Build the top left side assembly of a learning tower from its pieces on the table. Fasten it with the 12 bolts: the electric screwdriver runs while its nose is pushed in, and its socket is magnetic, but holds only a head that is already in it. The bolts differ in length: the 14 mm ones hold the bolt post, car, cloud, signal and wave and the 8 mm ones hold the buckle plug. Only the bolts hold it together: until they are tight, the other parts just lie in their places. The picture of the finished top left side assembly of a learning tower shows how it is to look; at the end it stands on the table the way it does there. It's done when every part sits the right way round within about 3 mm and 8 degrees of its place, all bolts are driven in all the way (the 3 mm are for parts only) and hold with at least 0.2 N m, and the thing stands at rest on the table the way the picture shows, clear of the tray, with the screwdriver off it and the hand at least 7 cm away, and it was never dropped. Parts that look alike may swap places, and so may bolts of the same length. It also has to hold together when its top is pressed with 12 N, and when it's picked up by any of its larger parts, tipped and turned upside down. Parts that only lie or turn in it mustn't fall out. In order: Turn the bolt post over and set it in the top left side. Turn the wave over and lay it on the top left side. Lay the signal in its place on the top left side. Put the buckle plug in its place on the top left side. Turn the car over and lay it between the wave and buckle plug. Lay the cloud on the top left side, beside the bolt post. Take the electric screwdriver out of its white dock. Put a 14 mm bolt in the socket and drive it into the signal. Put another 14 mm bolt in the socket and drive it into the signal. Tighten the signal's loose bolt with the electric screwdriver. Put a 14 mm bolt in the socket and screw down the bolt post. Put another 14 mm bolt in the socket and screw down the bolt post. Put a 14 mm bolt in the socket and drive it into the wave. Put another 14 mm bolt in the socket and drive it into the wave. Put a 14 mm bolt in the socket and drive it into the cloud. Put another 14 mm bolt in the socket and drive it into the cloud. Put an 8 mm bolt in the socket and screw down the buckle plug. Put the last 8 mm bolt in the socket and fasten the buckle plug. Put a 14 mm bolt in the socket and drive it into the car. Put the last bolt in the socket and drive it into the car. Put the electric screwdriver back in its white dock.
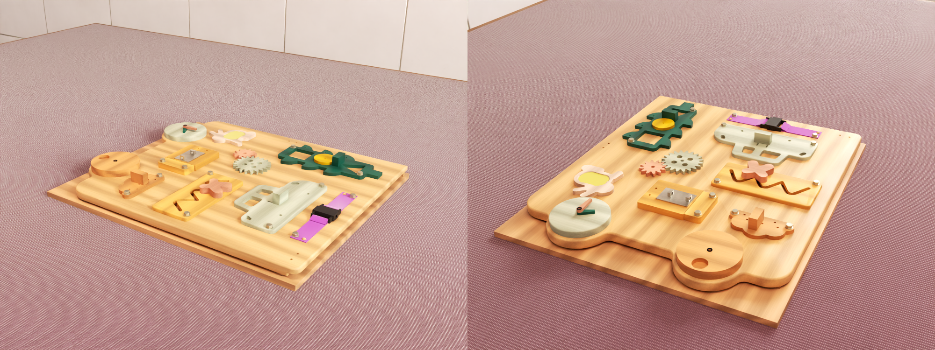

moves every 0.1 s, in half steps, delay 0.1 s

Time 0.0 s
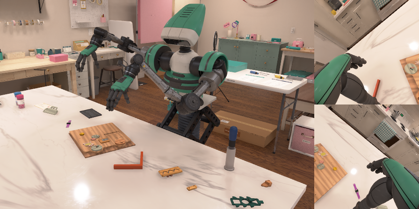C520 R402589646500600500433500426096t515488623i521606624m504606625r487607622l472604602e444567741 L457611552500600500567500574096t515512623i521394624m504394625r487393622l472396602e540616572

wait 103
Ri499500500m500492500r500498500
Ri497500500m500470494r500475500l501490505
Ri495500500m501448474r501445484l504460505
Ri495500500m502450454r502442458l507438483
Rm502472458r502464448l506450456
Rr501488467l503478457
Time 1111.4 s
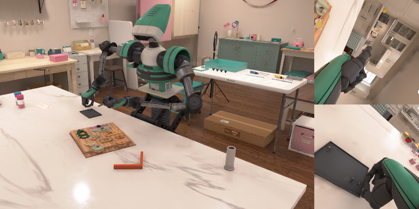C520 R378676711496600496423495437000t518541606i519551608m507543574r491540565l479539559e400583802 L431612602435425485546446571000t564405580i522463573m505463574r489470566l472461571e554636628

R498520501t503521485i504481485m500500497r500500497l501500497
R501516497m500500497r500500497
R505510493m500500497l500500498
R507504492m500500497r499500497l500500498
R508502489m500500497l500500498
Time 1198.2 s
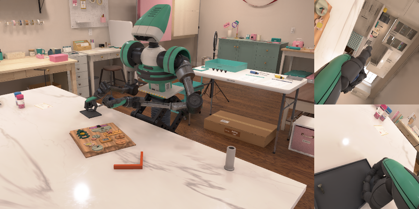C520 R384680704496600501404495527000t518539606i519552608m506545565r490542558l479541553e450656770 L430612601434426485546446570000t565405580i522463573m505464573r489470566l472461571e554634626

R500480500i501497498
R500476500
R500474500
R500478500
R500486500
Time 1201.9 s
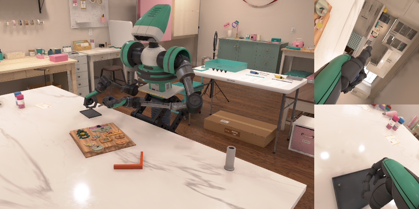C520 R387671693501599483400502507000t518539606i520552608m506545565r490542558l479541553e450656769 L430612601434426485546446570000t565405580i522463573m505464573r489470566l472461571e554634626

R514488451473472495500e495496513
R512488452473472495500
R512488452475472495500
R514488451475472495500
R514488451473472495500
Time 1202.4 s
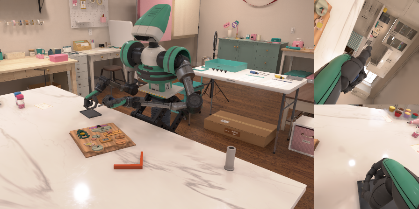C520 R392668679513592462402505480000t518539606i520552608m506545565r490542558l479541553e449655771 L430612601434426485546446570000t565405580i522463573m505464573r489470566l472461571e554634626

R514490451473472495500
R512490452474472497500
R511490450473472495500
R511490450473472495500
R509490451473472495500
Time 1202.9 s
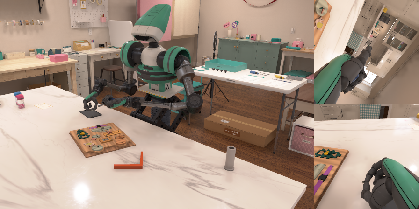C520 R396664664529580447411502454000t518539606i520552608m506545565r490542558l479541553e445655771 L430612601434426485546445570000t565405580i522463573m505464573r489470566l472461571e554634626

R509492451475472495500
R510492453478474495500
R509492464481480498500
R506494477486488498500
R503498487492494497500
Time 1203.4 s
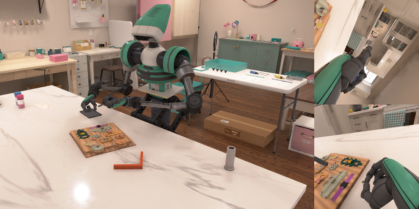C520 R400661652545566441424493435000t518539606i520552608m506545565r490542558l479541553e437654768 L430612601434426485546445570000t565405580i522463573m505464573r489470566l472461571e554634626

hold
hold
hold
hold
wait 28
L495498512496500502500
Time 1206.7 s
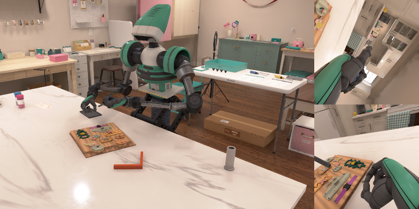C520 R400661650548564439426492433000t518539606i520552608m506545565r490542558l479541553e436654767 L430612601434426485546445570000t565405580i522463573m505464573r489470566l472461571e554634626

L487500529490500503500
L477504552479498502500
L465508573470498502500e457528517
L464512576472498503500
L468516563479498504500
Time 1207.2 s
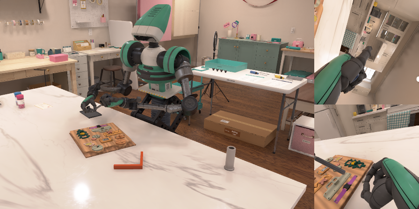C520 R400661650548564439426492433000t518539606i520552608m506545565r490542558l479541553e436654767 L424613614436423498546460579000t565405580i522463573m505464573r489470566l472461571e548639629

L478514542487500502500
L487510522
L494506510
R500498500
L500498500
